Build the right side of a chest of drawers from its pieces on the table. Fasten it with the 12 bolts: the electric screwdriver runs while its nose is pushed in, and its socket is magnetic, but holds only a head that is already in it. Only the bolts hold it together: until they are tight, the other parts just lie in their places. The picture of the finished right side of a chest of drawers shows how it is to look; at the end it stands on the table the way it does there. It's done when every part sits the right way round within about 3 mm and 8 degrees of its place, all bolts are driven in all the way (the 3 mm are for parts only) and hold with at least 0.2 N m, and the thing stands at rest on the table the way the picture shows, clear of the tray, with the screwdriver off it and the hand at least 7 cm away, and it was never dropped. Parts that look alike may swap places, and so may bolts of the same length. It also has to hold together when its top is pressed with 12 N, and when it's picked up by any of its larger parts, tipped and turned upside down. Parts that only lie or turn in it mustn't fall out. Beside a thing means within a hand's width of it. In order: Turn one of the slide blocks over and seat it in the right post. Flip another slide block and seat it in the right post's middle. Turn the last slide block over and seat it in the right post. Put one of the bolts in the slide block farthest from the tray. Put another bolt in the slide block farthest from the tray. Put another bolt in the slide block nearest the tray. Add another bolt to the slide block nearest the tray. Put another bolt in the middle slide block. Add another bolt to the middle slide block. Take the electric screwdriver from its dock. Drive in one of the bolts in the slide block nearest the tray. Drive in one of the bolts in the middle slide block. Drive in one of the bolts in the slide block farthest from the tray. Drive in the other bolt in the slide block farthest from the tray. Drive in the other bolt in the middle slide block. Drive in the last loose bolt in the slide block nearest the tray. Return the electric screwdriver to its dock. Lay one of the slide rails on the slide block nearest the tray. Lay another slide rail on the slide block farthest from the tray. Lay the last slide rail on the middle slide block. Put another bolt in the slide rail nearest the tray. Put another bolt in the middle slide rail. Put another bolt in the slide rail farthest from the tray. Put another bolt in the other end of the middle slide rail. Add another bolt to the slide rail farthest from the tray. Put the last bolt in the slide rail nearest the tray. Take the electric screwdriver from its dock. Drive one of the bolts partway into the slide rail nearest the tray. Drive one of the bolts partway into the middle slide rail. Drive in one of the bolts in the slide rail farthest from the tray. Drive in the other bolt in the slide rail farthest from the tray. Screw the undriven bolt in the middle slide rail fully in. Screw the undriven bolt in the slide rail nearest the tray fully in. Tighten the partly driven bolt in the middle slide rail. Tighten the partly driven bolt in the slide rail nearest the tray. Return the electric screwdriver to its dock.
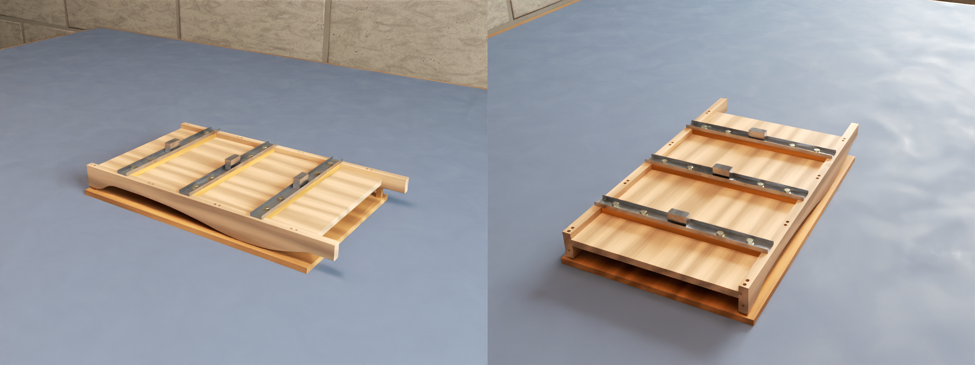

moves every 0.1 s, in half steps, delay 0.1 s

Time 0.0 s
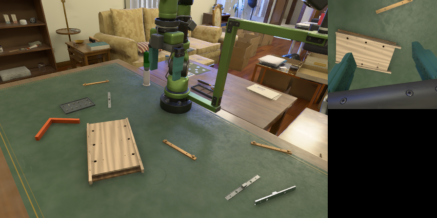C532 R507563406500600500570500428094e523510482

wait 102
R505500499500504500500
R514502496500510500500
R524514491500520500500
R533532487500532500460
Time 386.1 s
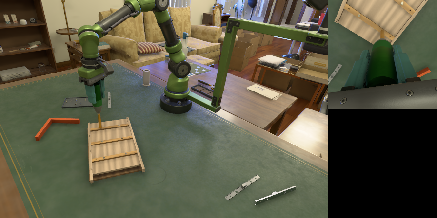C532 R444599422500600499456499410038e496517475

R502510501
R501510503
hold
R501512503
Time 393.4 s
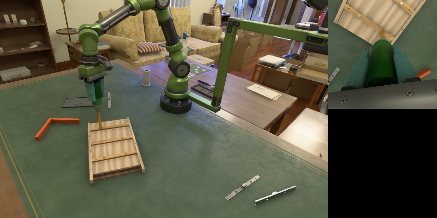C532 R443599426504599489456492410038e497516478

R493506524483500493500
R493508524482500494500
R495508525481500493500
R493508524483500493500
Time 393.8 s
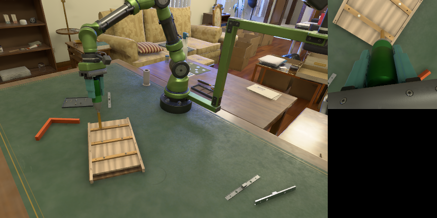C532 R442600431509596474455481413038e498515483

R494508522483500493500
R494508522485500494500
R496510519485500494500
R497506517487500495500
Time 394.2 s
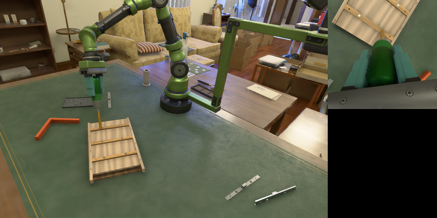C532 R440601435513591461454471416038e496515487

R498500511493500496500e493502517
R498488511497500498500
R498474520
R494462534
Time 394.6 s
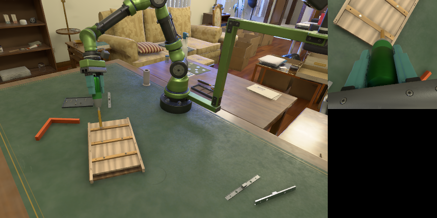C532 R440600438515588456453467418038e495516490

R492456553503500499500
R491454571506500501500e528490500
R492456581510500503500
R495460583510500503500
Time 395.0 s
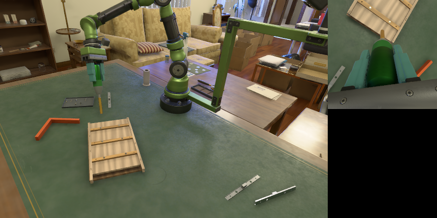C532 R438592449515589458453469417038e500514491

R499466588511500502500
R503468590512500503500e524494498
R507472590511500504500
R512476590510500503500
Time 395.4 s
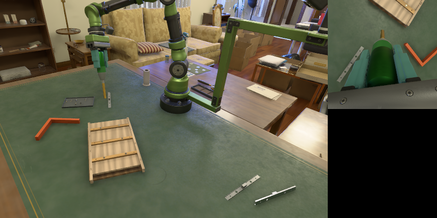C532 R438584470512593466454475415038e506512492

R515478592511500502500
R522478589511500504500
R525482589511500504500
R527484588510500503500
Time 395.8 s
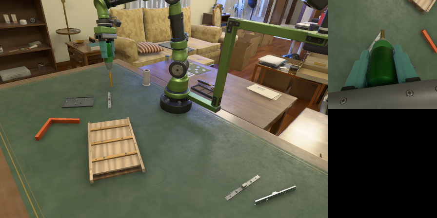C532 R442579490509596473455480413038e512511493

R533484586511500502500
R538486585512500503500
R540488582511500504500
R543488581510498503500
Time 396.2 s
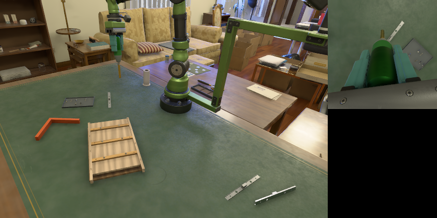C532 R450577509507598481455486412038e517510493

R547490578510498503500
R551494579512500503500e532500505
R555494576512500503500
R560496579511498504500
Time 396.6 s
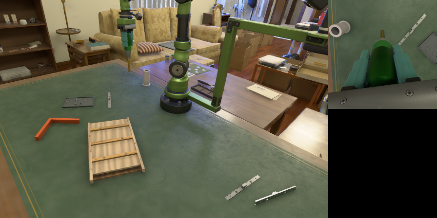C532 R460575525504599489456492411038e523510493

R562500576511498504500
R562506569510498503500
R561512561508498502500
R557522552508500502500e529502506
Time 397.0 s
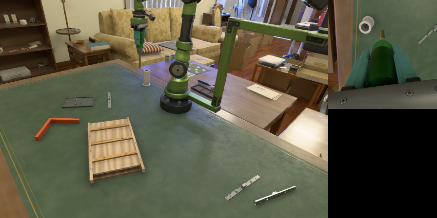C532 R474576542501600497457497410038e530510493

R539536537
R521548519
R509558508
R502562501
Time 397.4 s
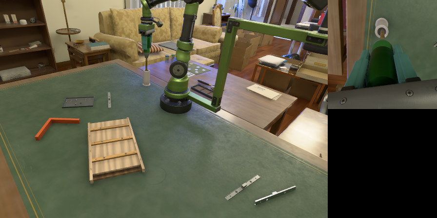C532 R481586549500600499457499410038e533510494

R500562500
R499554502
R499540502
R500526500
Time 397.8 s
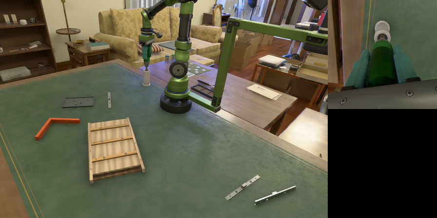C532 R481599549500600499457500410038e527510495

R501520498
R500516500
R500514500
R500512500
